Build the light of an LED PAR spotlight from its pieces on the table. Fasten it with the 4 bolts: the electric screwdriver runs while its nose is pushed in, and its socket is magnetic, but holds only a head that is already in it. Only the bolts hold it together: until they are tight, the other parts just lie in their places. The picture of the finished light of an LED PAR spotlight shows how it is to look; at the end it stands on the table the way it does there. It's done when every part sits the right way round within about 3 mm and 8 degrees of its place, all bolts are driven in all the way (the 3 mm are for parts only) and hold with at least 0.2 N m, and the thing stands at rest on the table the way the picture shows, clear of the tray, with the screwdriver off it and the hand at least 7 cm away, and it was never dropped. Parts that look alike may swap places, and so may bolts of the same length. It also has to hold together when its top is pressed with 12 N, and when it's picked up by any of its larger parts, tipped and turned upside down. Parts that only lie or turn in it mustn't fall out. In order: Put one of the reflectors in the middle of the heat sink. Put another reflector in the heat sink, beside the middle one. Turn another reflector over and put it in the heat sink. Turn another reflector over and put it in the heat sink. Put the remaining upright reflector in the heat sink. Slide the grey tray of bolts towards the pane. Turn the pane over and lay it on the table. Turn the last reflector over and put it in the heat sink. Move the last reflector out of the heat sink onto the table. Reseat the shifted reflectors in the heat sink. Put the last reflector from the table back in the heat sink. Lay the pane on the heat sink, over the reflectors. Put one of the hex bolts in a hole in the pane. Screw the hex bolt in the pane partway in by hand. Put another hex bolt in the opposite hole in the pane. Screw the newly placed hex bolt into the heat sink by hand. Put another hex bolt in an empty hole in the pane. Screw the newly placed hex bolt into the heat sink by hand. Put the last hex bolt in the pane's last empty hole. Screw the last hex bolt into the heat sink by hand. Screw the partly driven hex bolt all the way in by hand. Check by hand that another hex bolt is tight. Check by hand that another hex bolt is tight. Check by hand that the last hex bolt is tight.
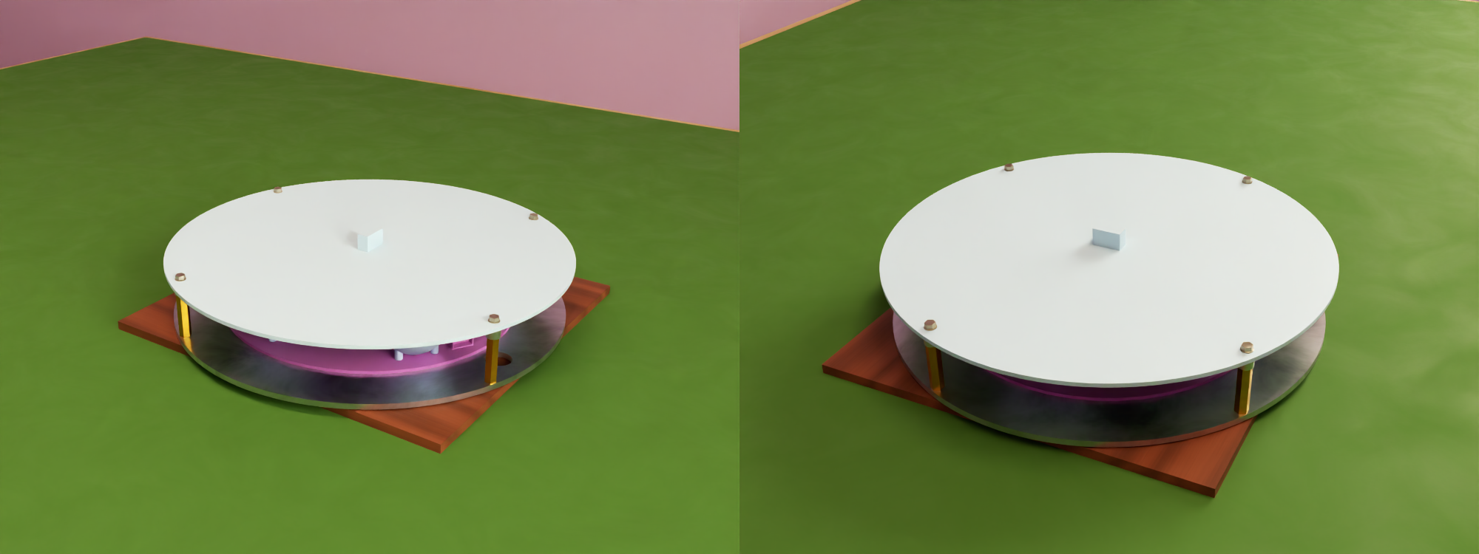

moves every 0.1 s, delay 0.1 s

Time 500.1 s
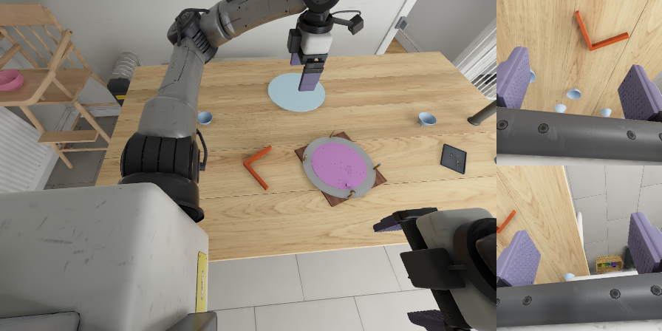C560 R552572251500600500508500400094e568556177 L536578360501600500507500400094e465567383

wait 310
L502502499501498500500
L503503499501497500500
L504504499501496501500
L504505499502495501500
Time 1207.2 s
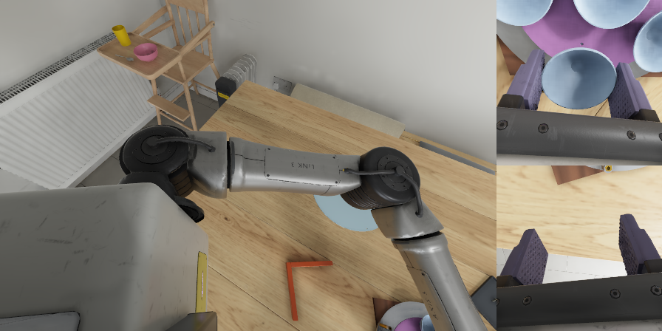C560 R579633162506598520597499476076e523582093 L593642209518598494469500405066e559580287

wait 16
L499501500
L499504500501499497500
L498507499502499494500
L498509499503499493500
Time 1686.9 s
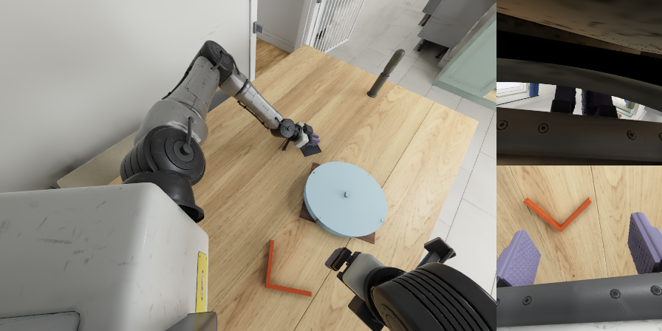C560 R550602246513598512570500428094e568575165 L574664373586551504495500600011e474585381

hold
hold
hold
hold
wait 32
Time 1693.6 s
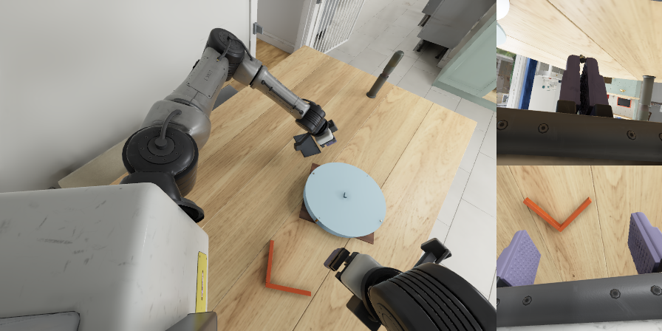C560 R550603246513598512570500428094e568576165 L584650360561579502489506599005e488576380

L528485464494496528500e559491482
L529490462495496529500
L530497462496495529500
L529503462497495528500
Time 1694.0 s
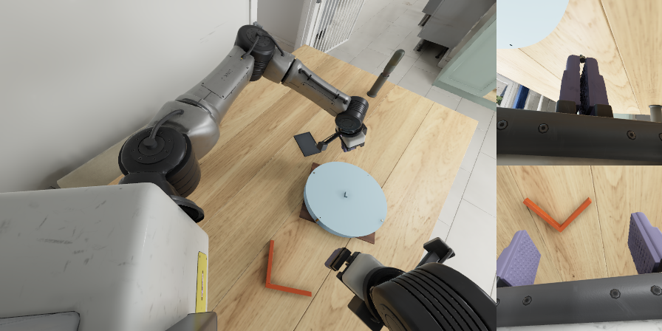C560 R550601246513598512570500428094e568574165 L595643346526597498481507598005e514571370

L527506464497495526500
L524506468498496523500
L519505477498497518500
L514505483499498512500
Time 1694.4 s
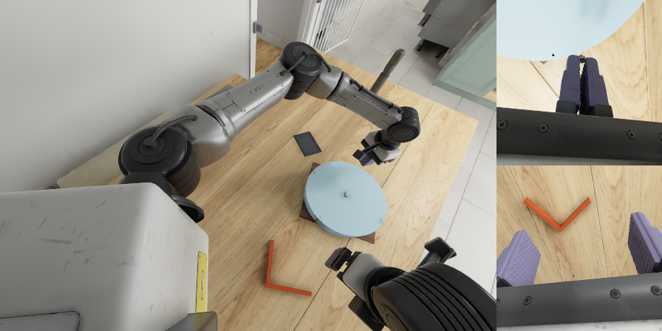C560 R550602246513598512570500428094e568575165 L606645332491599494473503596005e536575351

L508505490499498507500
L505505494500499505500
L503505497
L502504498
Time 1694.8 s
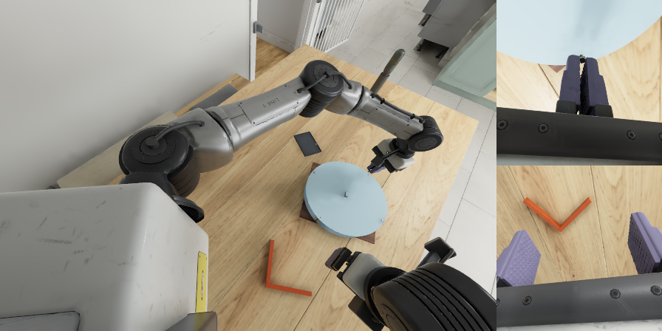C560 R550602246513598512570500428094e568575165 L609647328480598493471501596005e542578344

L501504499500500500500
L501503500e502499496
L500502500
hold
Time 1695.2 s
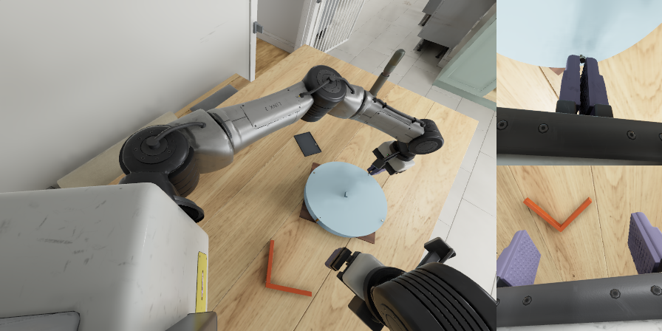C560 R550603246513598512570500428094e568575165 L610649327480598493471501596005e542579343

hold
hold
hold
hold
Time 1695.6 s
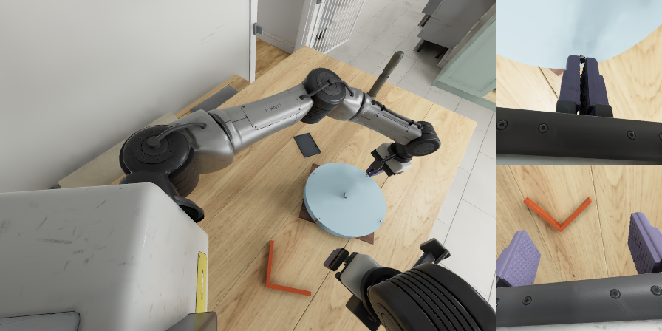C560 R550604246513598512570500428094e568576165 L610650327480598493471501596005e542580343

hold
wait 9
L506502502
L513506505
L513508504
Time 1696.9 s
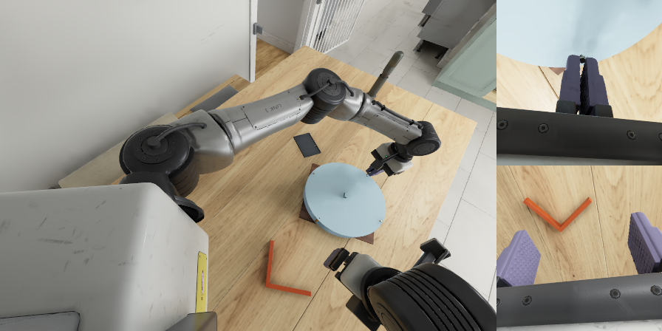C560 R550604246513598512570500428094e568576165 L611651328480598493471501596005e544581340

L506509502500500500500
L501508501
L500506500
L501503499
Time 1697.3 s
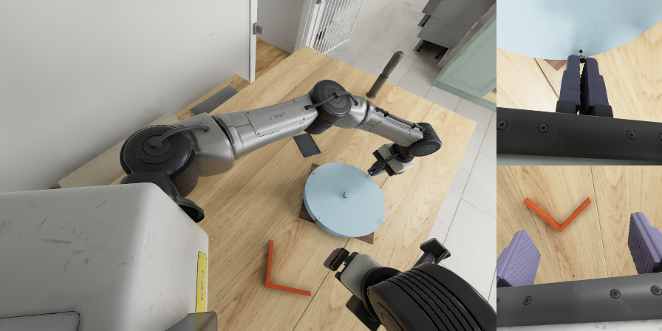C560 R550604246513598512570500428094e568576165 L613654329480598493471501596005e546584337

L500502499
hold
L500501500
hold
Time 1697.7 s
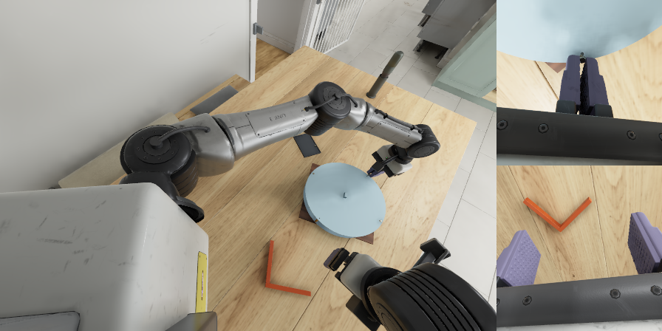C560 R550604246513598512570500428094e568576165 L613655329480598493471501596005e546584337

hold
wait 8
L500501500
hold
L500502500
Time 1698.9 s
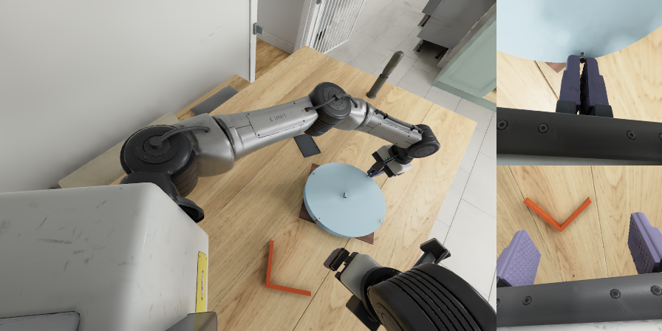C560 R550604246513598512570500428094e568576165 L614655329480598493471501596005e546584336

hold
L500502501
hold
L499503500
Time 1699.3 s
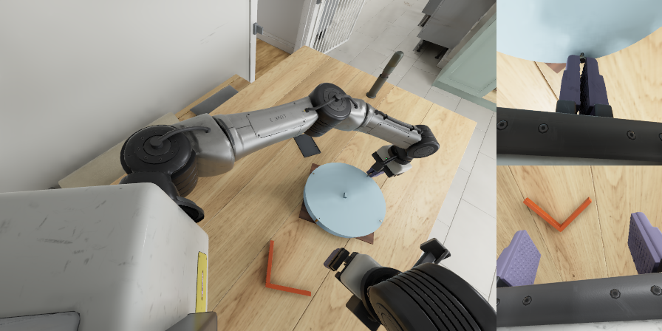C560 R550604246513598512570500428094e568576165 L614656329480598493471501596005e546585336

L499503500
hold
hold
hold
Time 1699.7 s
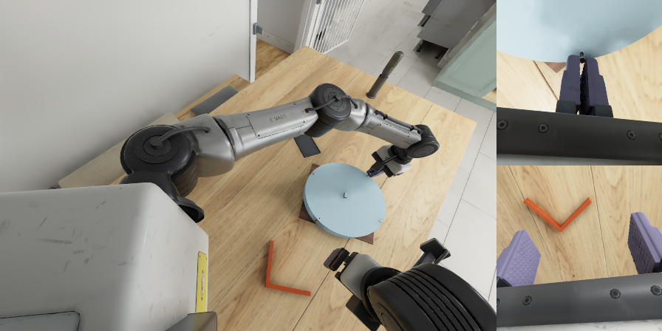C560 R550604246513598512570500428094e568576165 L614656329480598493471501596005e546585336

hold
hold
hold
hold
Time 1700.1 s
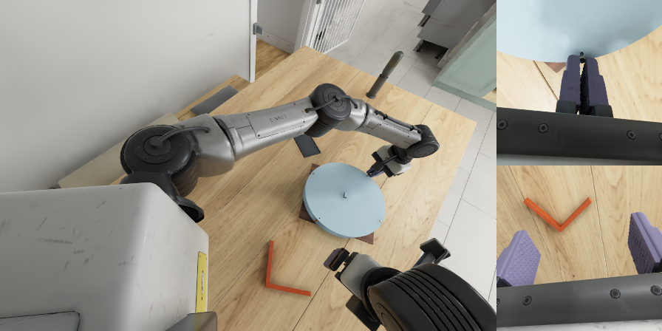C560 R550604246513598512570500428094e568576165 L614656329480598493471501596005e546585336

hold
hold
hold
L499502500
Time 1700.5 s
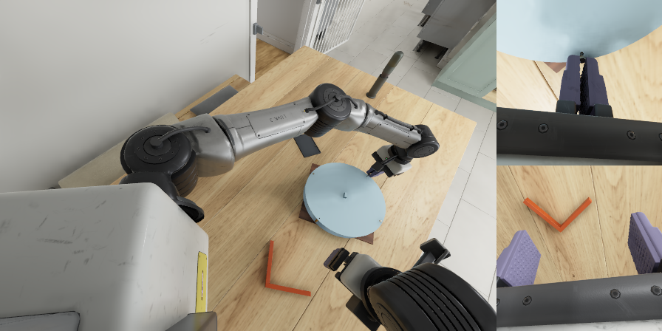C560 R550604246513598512570500428094e568576165 L614656329480598493471501596005e546585336

L498501500
hold
L499501499
L501501499
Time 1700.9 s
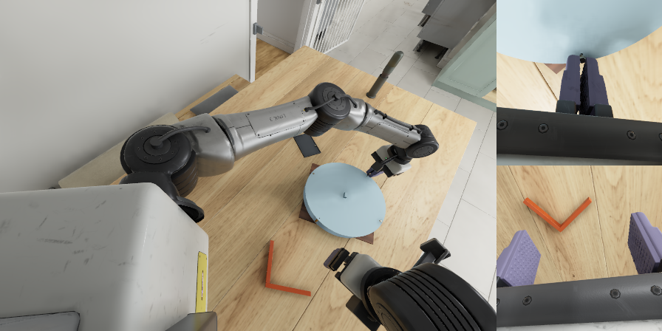C560 R550604246513598512570500428094e568576165 L613656329480598493471501596005e545585337

L502501499
L502500501
hold
L500501502
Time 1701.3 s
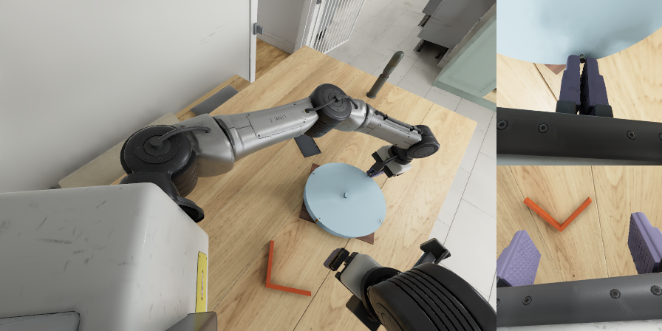C560 R550604246513598512570500428094e568576165 L614656329479597493471501596005e546585336

L499501501
L498501500
L499501498
L500501498
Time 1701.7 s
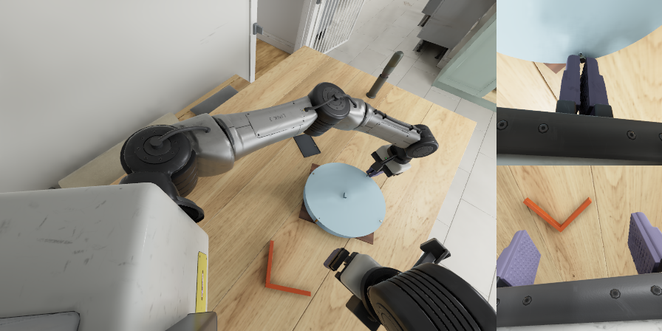C560 R550604246513598512570500428094e568576165 L613656329480598493471501596005e545585337

L501501498
L501501500
hold
L501502501
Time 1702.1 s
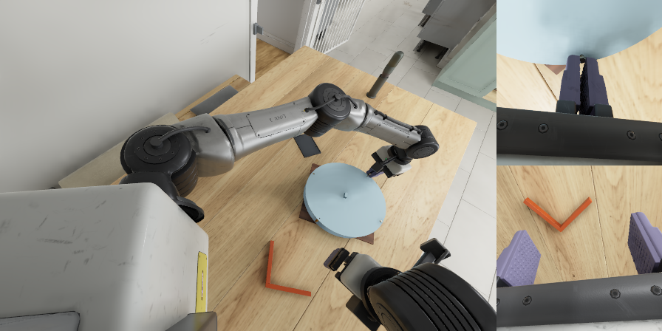C560 R550604246513598512570500428094e568576165 L613656329479598493471501596005e546585336

hold
hold
hold
hold
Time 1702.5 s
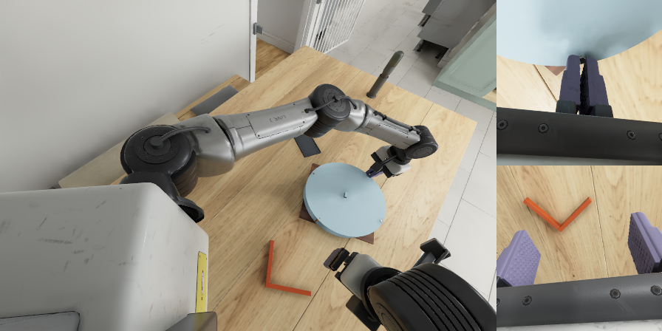C560 R550604246513598512570500428094e568576165 L613656329479598493471501596005e546585336

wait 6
L501500500
L500501500
L500502500
L500502500
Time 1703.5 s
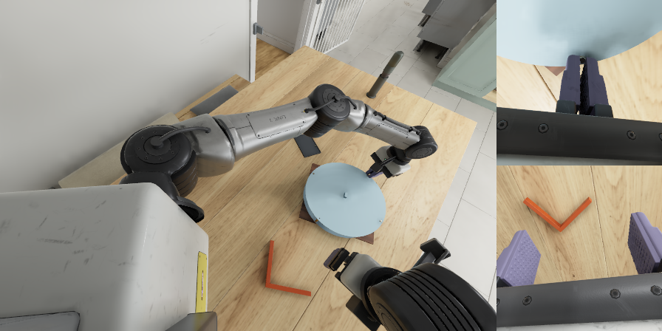C560 R550604246513598512570500428094e568576165 L613657329480598493471501596005e545585336

hold
hold
hold
hold
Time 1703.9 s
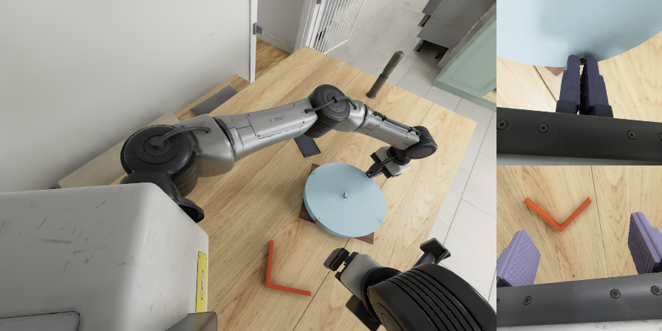C560 R550604246513598512570500428094e568576165 L613657329479598493471501596004e546586336

hold
hold
hold
hold
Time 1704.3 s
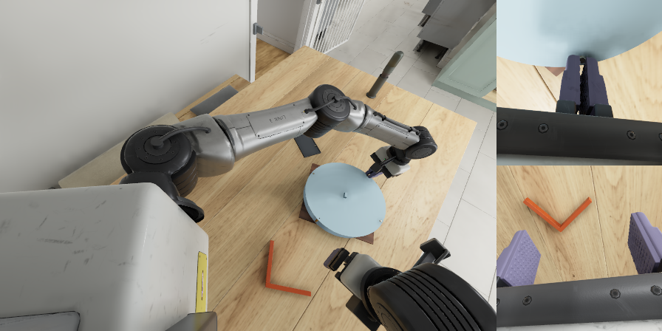C560 R550604246513598512570500428094e568576165 L613657329479598493471501596004e546586336

hold
hold
hold
hold
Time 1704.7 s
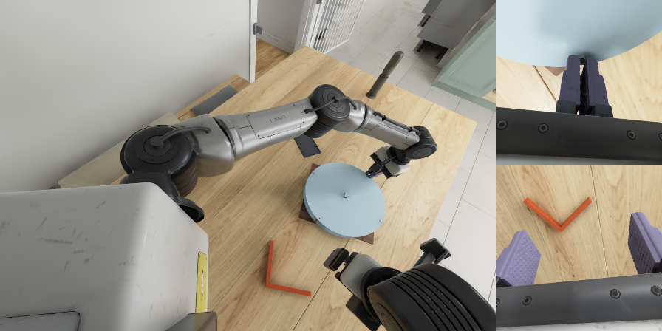C560 R550604246513598512570500428094e568576165 L613657329479598493471501596004e546586336

hold
hold
hold
hold
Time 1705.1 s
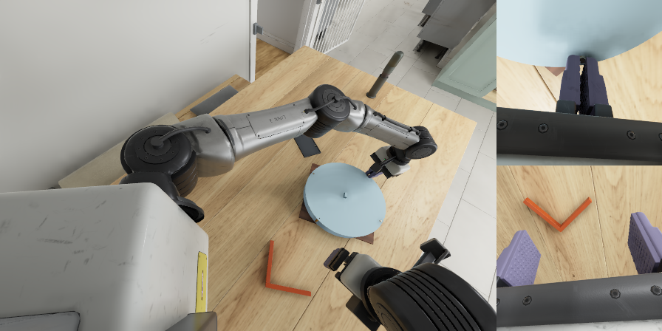C560 R550604246513598512570500428094e568576165 L613657329479598493471501596004e546586336

hold
hold
hold
hold
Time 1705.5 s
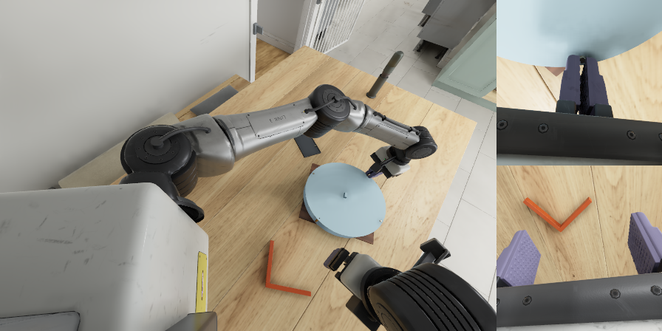C560 R550604246513598512570500428094e568576165 L613657329479598493471501596004e546586336

hold
hold
hold
hold
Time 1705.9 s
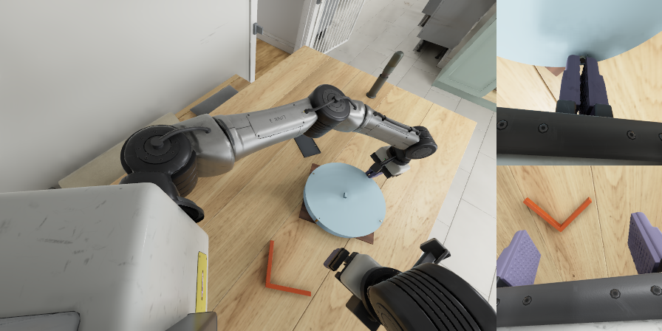C560 R550604246513598512570500428094e568576165 L613657329479598493471501596004e546586336

hold
hold
hold
hold
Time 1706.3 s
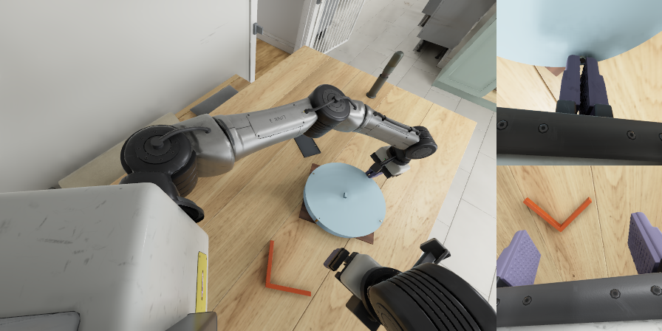C560 R550604246513598512570500428094e568576165 L613657329479598493471501596004e546586336

hold
hold
hold
hold
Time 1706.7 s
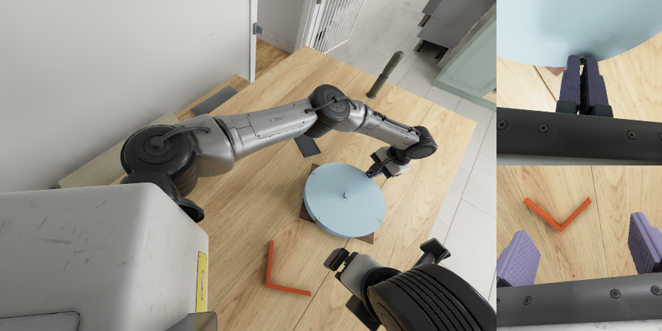C560 R550604246513598512570500428094e568576165 L613657329479598493471501596004e546586336

hold
hold
hold
hold
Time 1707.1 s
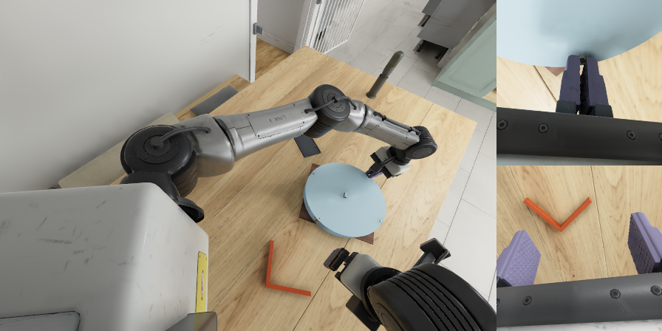C560 R550604246513598512570500428094e568576165 L613657329479598493471501596004e546586336

hold
hold
hold
hold
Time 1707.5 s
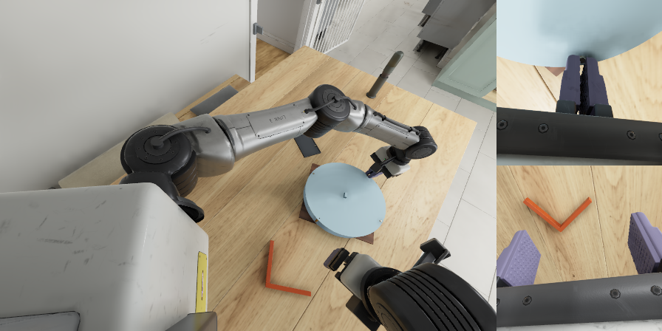C560 R550604246513598512570500428094e568576165 L613657329479598493471501596004e546586336

hold
hold
hold
hold
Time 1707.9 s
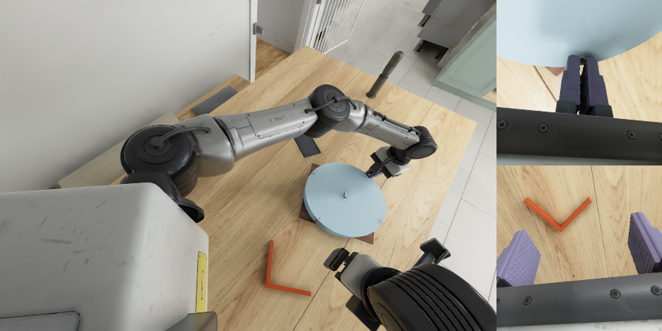C560 R550604246513598512570500428094e568576165 L613657329479598493471501596004e546586336

hold
hold
hold
hold
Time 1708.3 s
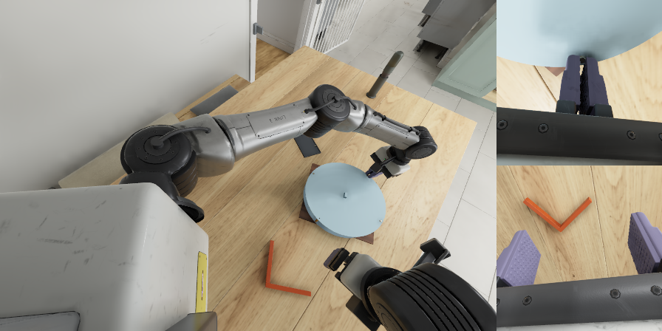C560 R550604246513598512570500428094e568576165 L613657329479598493471501596004e546586336

hold
L500500500500500500515
L500500500500500500511
hold
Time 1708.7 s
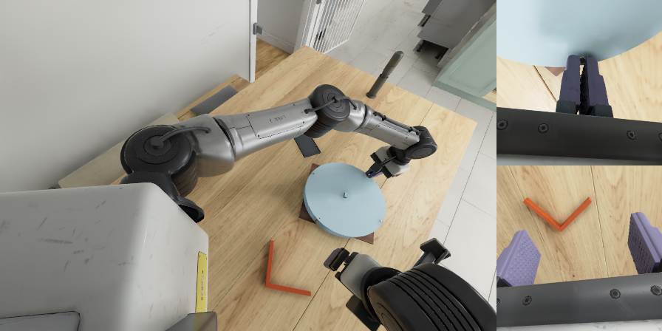C560 R550604246513598512570500428094e568576165 L613657329479598493471501596010e546586336

hold
hold
hold
hold
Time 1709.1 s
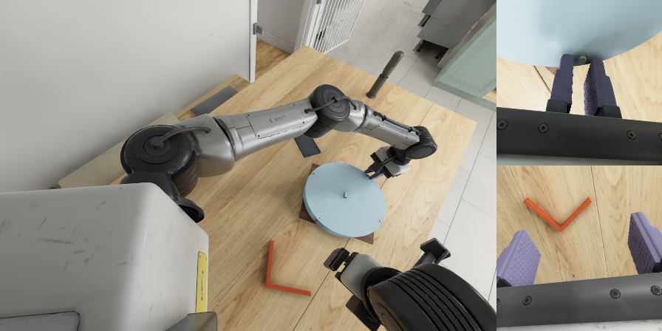C560 R550604246513598512570500428094e568576165 L613657329479598493471501596015e546586336

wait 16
L498499499501500498500
L496499499502500494500
L495499500503500491500
L494499499503500491500
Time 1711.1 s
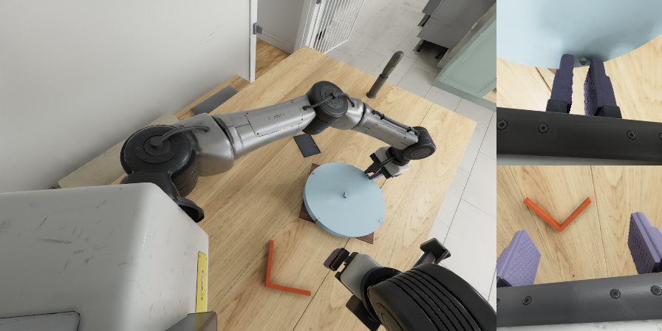C560 R550604246513598512570500428094e568576165 L612657329485599495471500596015e542584342

L496498498502500492500e490490517
L497498499501500494500
L497499500501500496500
L498499500501500497500
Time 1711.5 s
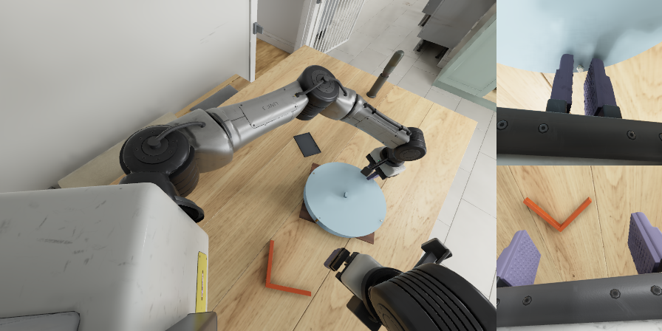C560 R550603246513598512570500428094e568575165 L611655328495600498471501596015e539580348

L499500500
L499500500500500498500
hold
L499500499500500499500
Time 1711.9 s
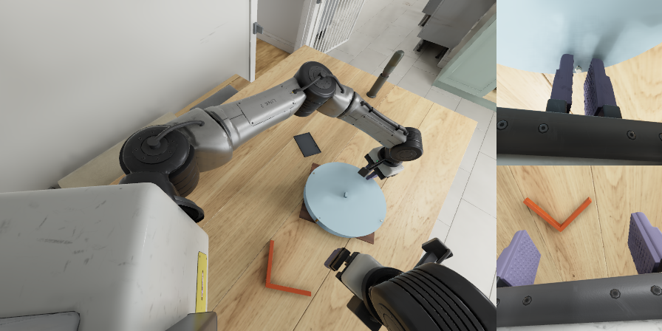C560 R550603246513598512570500428094e568575165 L610655328498600499471501596015e537579349

hold
L500500500
hold
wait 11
L500500500500497500500
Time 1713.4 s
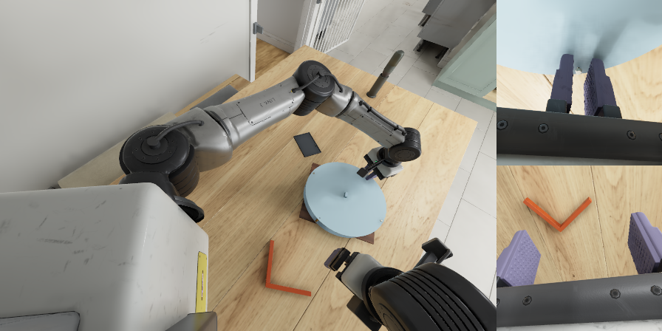C560 R550603246513598512570500428094e568575165 L610655328499600499471501596015e537579349

L500500500500491500500
L501500500500481500500
L501500499500466500500
L500500499501454500500e501497499
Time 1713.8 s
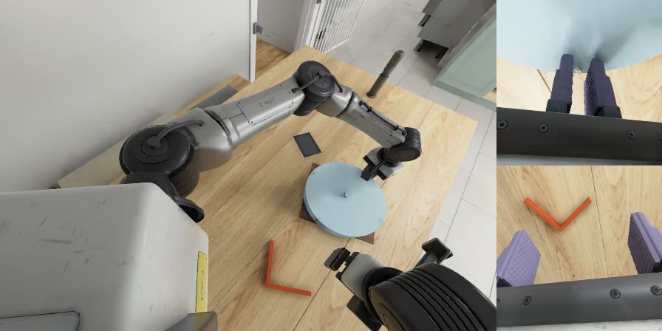C560 R550603246513598512570500428094e568575165 L610655328499600498446501584016e537580349

L500500500500450500500
L500499500500449500500
L500499500500449500500e500498499
L500499500500457500500
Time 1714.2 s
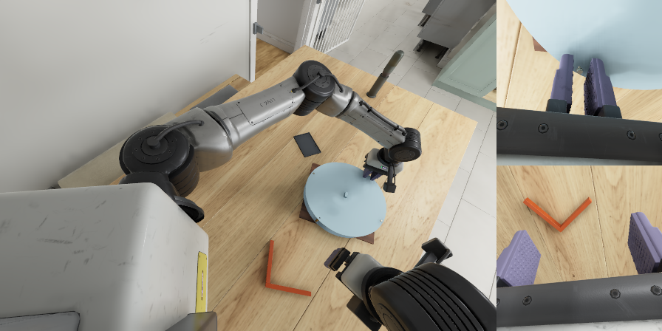C560 R550604246513598512570500428094e568576165 L610656327500600498404500527016e537580349

L501500500500475500500
hold
hold
L500499500
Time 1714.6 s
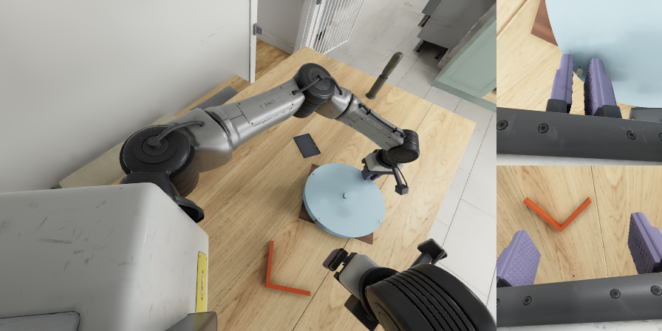C560 R550605246513598512570500428094e568577165 L611657327500600498400500505015e538581349

hold
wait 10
L500500500500499500500
L500500500500493500500
L500500500500485500500
